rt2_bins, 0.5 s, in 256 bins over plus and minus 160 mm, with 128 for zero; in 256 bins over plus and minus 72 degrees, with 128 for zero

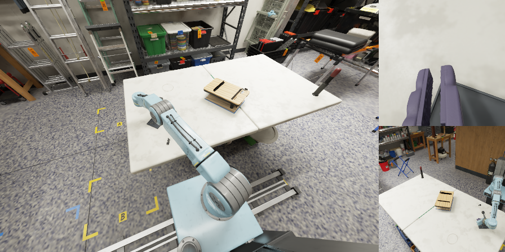R 678 92 53, -25 -78 -57, -95 31 0, 10. Base. Camera 11 158 696, 59 -21 -78, -34 -94 0

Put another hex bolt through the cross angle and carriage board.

0 128 128 128 128 128 128 218 128 205 128
